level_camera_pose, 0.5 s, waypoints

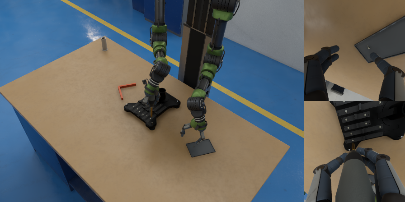R 18 1147 1118, 2 100 5, 77 -4 64, 19, tips 0 -22 144, 12 13 146, -12 14 147. L 242 1267 957, -31 95 -9, 85 23 -47, 75, tips 0 47 145, 12 -44 145, -12 -46 146. Base. Camera 1330, 1 71 70, 100 -2 0
R504787530502600505577496564019t500500500i500500500m500500500 L561817489469595491585523453075t500500500i500500500m500500500 B500500500

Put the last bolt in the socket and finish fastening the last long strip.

R504787529502600505577496564004t500522491i500483492m500479490 L561818490462588474592536486033t500477485i500523485m500523484
